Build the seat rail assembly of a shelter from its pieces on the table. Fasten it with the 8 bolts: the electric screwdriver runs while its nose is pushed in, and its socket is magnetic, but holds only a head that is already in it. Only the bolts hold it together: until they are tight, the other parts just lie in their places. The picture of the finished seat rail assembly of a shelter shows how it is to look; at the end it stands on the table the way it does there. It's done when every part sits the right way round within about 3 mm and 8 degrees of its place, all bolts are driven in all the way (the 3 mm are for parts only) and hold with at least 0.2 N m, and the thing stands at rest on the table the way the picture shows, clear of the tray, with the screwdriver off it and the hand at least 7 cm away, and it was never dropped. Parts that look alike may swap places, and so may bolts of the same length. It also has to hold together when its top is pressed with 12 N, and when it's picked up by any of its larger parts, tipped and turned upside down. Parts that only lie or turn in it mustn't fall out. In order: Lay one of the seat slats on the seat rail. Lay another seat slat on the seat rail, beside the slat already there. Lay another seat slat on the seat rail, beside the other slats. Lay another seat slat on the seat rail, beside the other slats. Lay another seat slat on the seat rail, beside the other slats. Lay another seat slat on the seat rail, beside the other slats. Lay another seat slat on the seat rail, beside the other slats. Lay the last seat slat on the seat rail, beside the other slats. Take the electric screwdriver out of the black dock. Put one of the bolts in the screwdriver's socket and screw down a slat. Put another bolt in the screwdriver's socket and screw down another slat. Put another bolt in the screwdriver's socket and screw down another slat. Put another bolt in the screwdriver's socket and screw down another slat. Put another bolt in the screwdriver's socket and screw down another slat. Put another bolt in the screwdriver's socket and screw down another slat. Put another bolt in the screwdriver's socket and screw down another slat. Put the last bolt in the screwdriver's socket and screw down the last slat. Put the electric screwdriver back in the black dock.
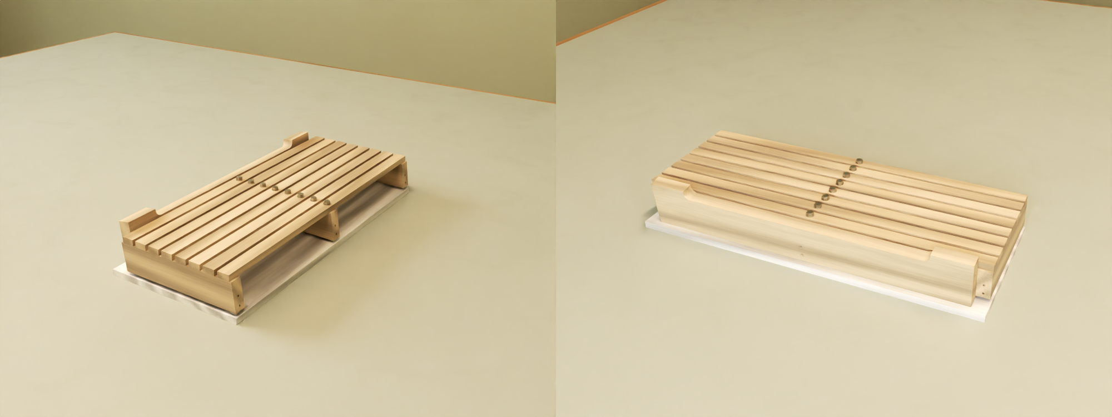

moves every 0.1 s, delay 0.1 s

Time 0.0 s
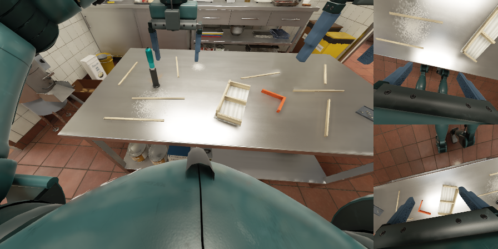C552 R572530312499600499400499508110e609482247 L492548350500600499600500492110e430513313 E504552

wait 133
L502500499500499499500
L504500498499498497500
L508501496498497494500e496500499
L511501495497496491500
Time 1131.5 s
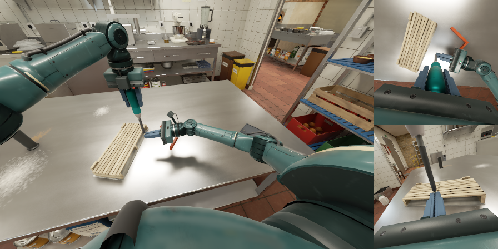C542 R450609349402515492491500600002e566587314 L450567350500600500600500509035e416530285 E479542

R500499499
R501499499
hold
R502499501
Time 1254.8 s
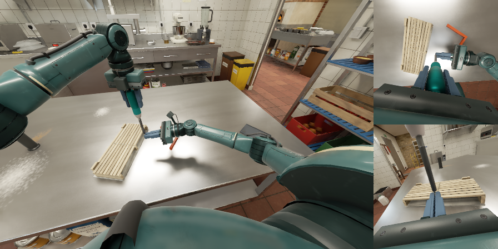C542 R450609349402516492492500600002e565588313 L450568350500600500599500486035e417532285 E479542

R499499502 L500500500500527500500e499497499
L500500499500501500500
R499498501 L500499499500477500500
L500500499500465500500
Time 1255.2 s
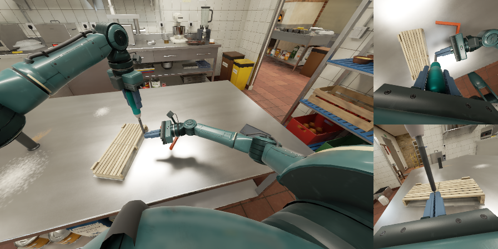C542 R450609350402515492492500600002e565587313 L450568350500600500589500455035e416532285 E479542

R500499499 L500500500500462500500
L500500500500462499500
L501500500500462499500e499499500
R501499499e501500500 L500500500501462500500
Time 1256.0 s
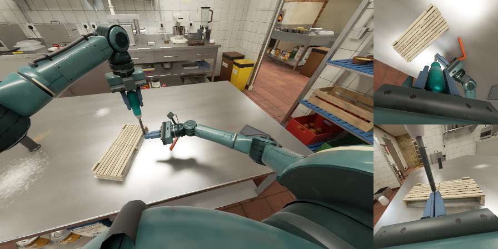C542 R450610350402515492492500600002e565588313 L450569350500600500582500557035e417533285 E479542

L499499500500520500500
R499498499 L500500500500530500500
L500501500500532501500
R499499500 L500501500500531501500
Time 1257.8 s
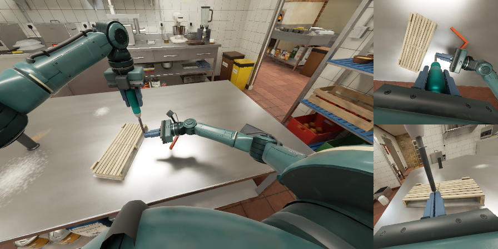C542 R450608350402516492492500600002e566587313 L450567350500600500600500508035e417532285 E479542

R500503500
hold
R501502500
hold
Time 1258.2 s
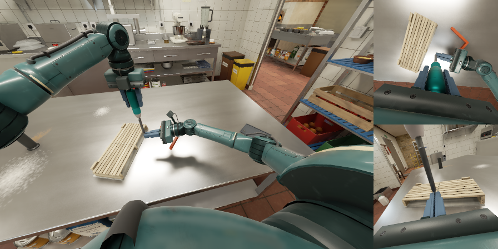C542 R450609350401515492492500600002e565587313 L450568350500600500600500508035e417532285 E479542

hold
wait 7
R500501500
hold
hold
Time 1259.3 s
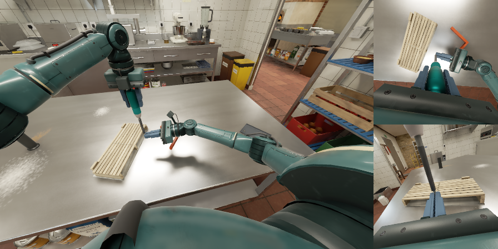C542 R450609350402515492492500600002e565588313 L450568350500600500600500508035e417532285 E479542

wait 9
R500499501
R499498501
hold
R499500498
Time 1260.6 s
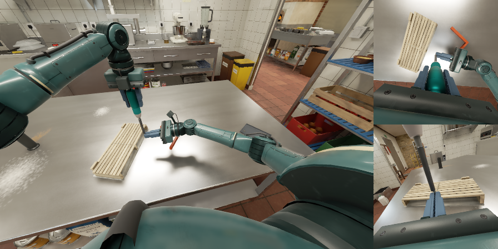C542 R450609350402515492492500600002e565587313 L450568350500600500600500508035e417532285 E479542

R500500497
hold
R502499499
hold
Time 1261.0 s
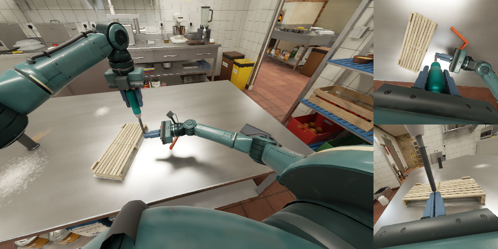C542 R450609349402515492492500600002e565588313 L450568350500600500600500508035e417532285 E479542

R502499500
R501499501
R500499502
R499499502 L500499500500502500500
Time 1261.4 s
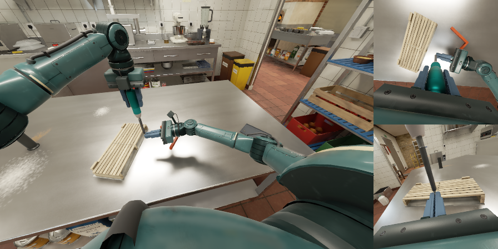C542 R450609350402515492492500600002e566587313 L450568350500600500600500508035e417532285 E479542

L500499499500508500500
R499499501 L500499499500517500500e498497499
R498500500 L500500500500528500500
R498500499 L500500500500535500500
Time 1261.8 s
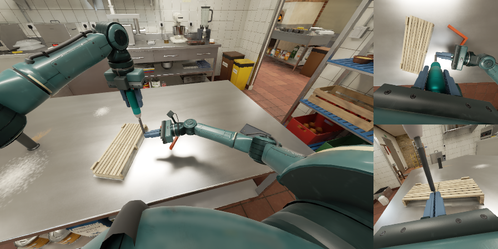C542 R450609350402515492492500600002e565588313 L450568350500600500600500491035e417532285 E479542

R499500498 L500500500500537500500
R500499498 L500499500500524500500
R501499499 L500499500500497500500
R502499500 L501500500500475500500
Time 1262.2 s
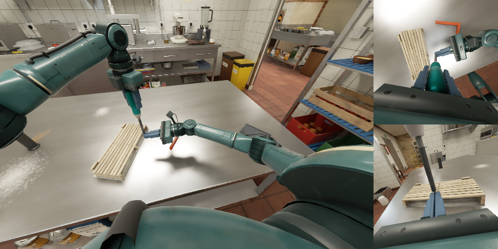C542 R450609350402515492492500600002e565588313 L450568350500600500588500453035e416532285 E479542

R502499500 L501500500500465500500e499498499
R502499501 L500500499500463500500
L499500499500462500500
R500500501 L499501500500462500500
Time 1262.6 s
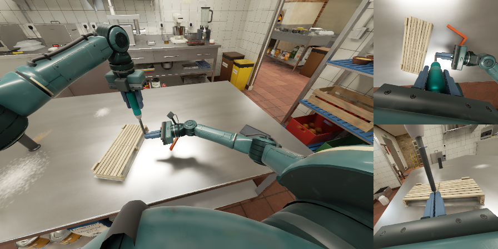C542 R450610350402515492491500600002e565588313 L450569350500600500600500501035e416533285 E479542

R499499501 L499499500500462500500
L500499499500463500500
R499499500 L500499499500465500500e501498500
R500500499 L501499500499478500500
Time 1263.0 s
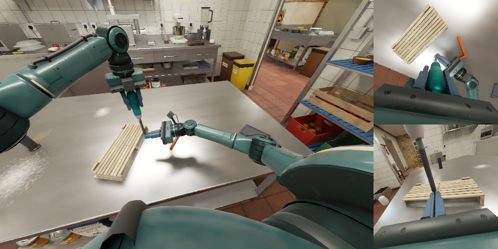C542 R450610350402515492492500600002e565588313 L450569350500600501585499553035e416534285 E479542

R500499499 L501498500499502500500
L501498500500522500500
R500500499 L500499499500530500500
L499500499500531499500
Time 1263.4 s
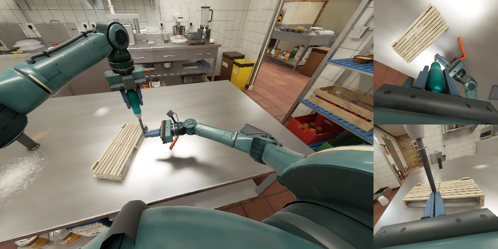C542 R450608350402515492492500600001e565587313 L450568350500600500589500546035e417532285 E479542

L500499500500531500500
L500499500500524500500
L501499500500512501500
hold
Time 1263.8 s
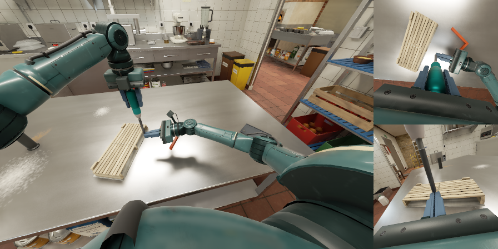C542 R450608350401515492492500600001e565587313 L450568350500600500600500509035e416532285 E479542

hold
L499499500500500500500
hold
hold
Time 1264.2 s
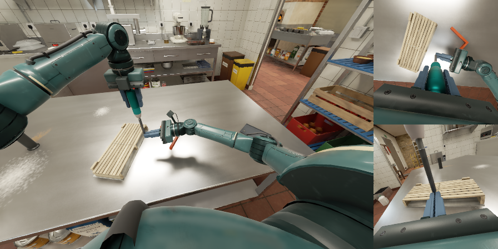C542 R450608350401515492492500600002e565587313 L450568350500600500600500509035e417532285 E479542

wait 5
R500501500
R500502500
hold
R501501500
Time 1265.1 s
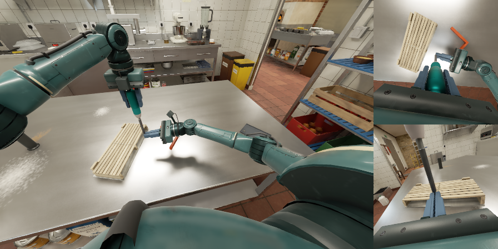C542 R450608350401515492492500600002e565587313 L450568350500600500600500509035e416532285 E479542

hold
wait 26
R500501500500500500514
R500502500500500500512
hold
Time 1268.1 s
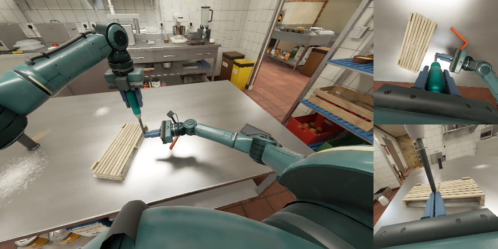C542 R450609350401515492492500600006e565588313 L450568350500600500600500509035e416533285 E479542

hold
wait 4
R500499499
L499499499
L496499499
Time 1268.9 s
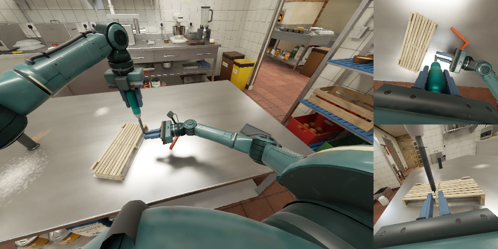C542 R450609350401515492492500600014e565588313 L450568350500600500600500509035e417532285 E479542

R501500500 L490501499e492498497
R503501501 L483502498
R502501502500500498500 L475504497
R500503503500500495486 L468507496
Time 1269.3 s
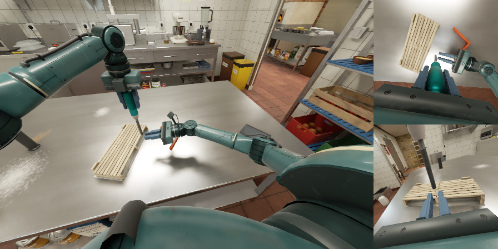C542 R450610350401515492492500600014e565588312 L446569349500600500600500509035e413533284 E479542

R493502505501500489500 L465509496
R486503507502500483500 L467511496
R479504510502500479500 L474514497
R475507510502500477500 L482515497
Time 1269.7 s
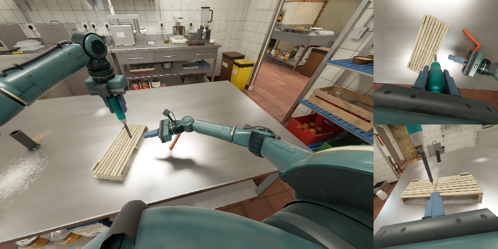C542 R448611352405530492491500600000e563581318 L432573348500600500600500509035e405536280 E479542

R476509508502501481500 L489514498
R480511505502501487500 L496512499
R485514502501500493500 L499509500
R488514501 L500506500
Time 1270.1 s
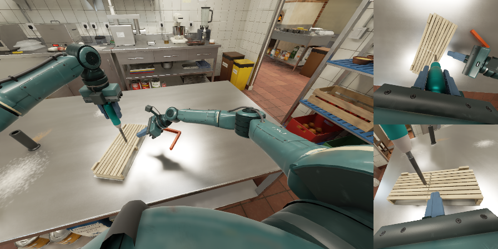C542 R438615355416554493492500600000e549568326 L426580347500600500600500509035e401540278 E479542

R492512500 L500503499
R495507500
R498503499
L500499500
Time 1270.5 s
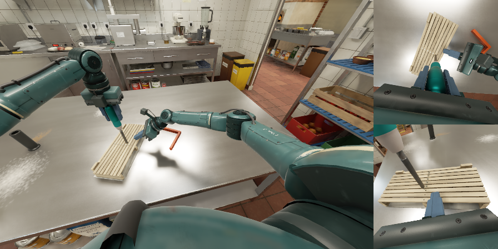C542 R434620355417556493492499600000e543570324 L426582347500600500600500509035e401541277 E479542

hold
R500500500
hold
R500500500
hold
hold
hold
hold
hold
hold
R500500500
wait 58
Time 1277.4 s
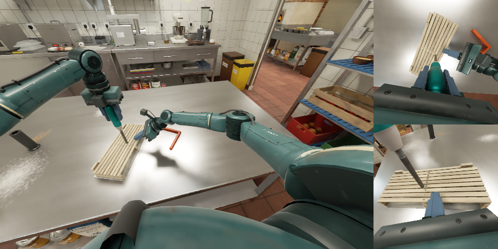C542 R434620355417556493492499600000e543570324 L426582347500600500600500509035e401541278 E479542

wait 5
L500501500
L500502501
L500502501
L500501500
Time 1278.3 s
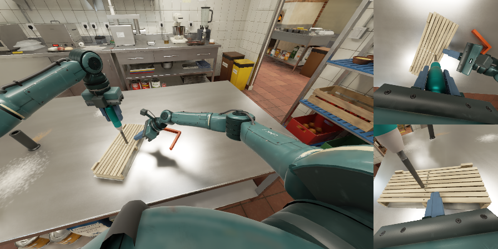C542 R434620355417556493492499600000e543570324 L426583347500600500600500509035e401542278 E479542

L500502499
L500502500e498498499
Re500497502 L500502500
L500499500e500502500
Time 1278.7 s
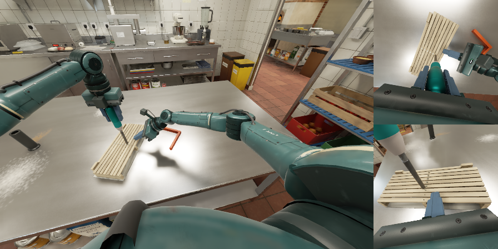C542 R434619355417556493492499600000e543569325 L426583347500600500600500509035e401541278 E479542

hold
hold
hold
hold
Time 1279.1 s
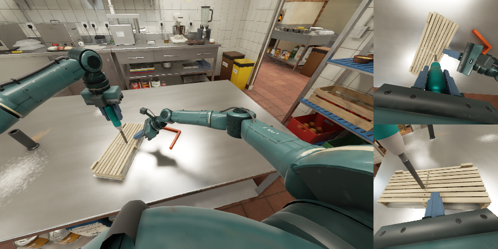C542 R434618355417556493492499600000e543568325 L426582347500600500600500509035e401540278 E479542

hold
hold
L500500500
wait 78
L500499501
hold
L501498501
L501499501
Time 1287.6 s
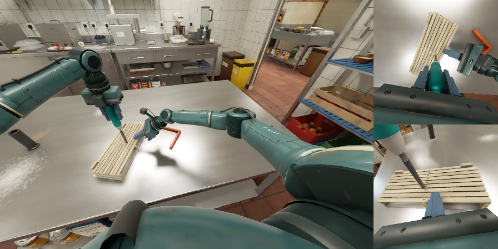C542 R434619355417556493492499600000e543568325 L426582347500600500600500509035e401540278 E479542

L501500501
L500501500
L500502500
L500503500
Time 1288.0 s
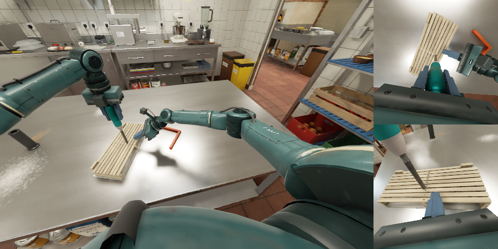C542 R434619355417556493492499600000e543568325 L427582348500600500600500509035e401541278 E479542

L500502499
L500502499
hold
L500501500
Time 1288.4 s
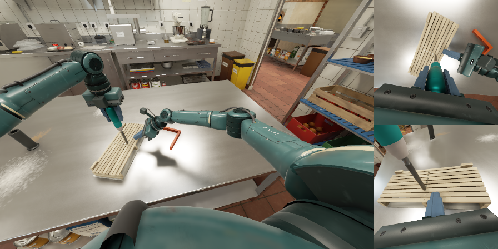C542 R434619355417556493492499600000e543568325 L426583347500600500600500509035e401541278 E479542

hold
L500501500
L500502501
L500499500
L500499500
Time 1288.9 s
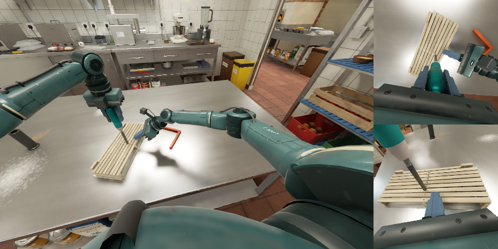C542 R434619355417556493492499600000e543568325 L426584348500600500600500509035e401542278 E479542

hold
hold
hold
hold
hold
hold
L500500500
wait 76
R500501500 L500501501
L500503501
